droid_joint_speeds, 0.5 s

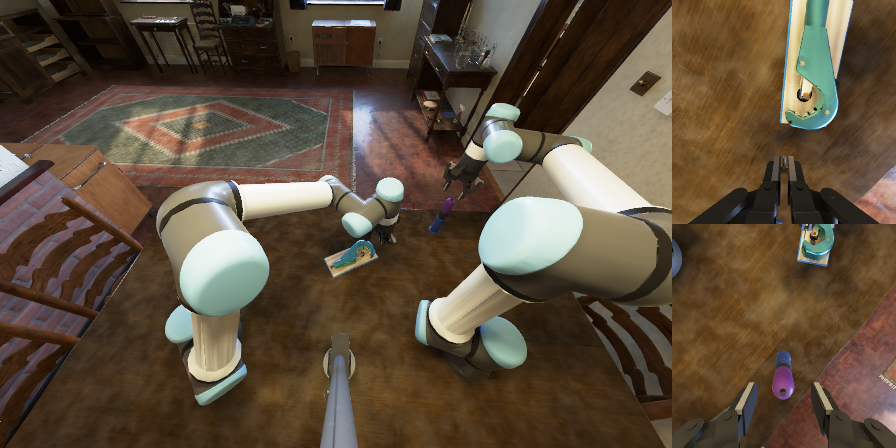R joints -15 1 98 95 86 35, 557 -399 272, -7 9 -99, 77 63 0, 57. L joints 46 24 94 125 90 -9, 410 -143 142, 8 -9 -99, 82 57 2, 6. Camera -85 5 857, 61 4 -79, 6 -100 0

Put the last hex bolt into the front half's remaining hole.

[0.00, 0.01, 0.09, 0.25, 0.10, -0.01, 0.34, -0.02, 0.09, 0.04, -0.03, 0.03, -0.03, 1.00]
